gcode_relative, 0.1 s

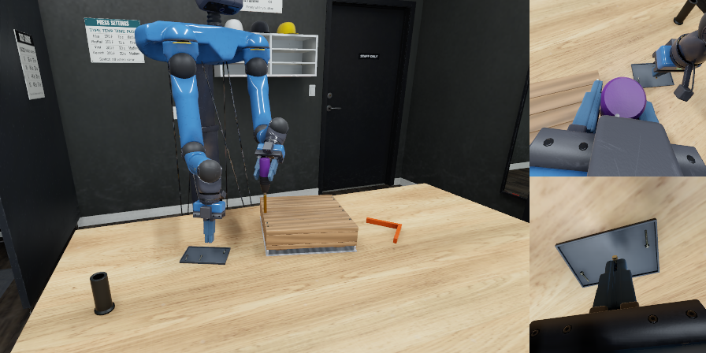R 510 -432 818, 10 -14 -98, 81 59 -1, 2. L 565 -232 1001, 33 -70 -63, -91 -42 0, 41. Base. Camera 1286 -963 1317, -67 68 -30, 72 70 -1

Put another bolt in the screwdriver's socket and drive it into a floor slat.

T1 G91 G1 X0.0 Y0.0 Z0.0 A0.0 B0.0 C0.0 S3.3
T2 G91 G1 X0.0 Y0.0 Z0.0 A0.0 B0.0 C0.0 S30.9
